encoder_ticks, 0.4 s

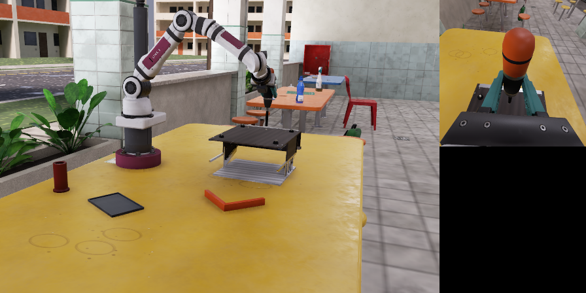R joints 1 34 88 37 89 35, 448 198 1032, 1 87 -50, 100 -1 0, 34. Camera 773 -1317 1193, -31 92 -23, 94 33 3
2065,2440,3053,2471,3064,2442,34

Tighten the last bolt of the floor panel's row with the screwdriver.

2064,2398,3101,2475,3061,2438,1
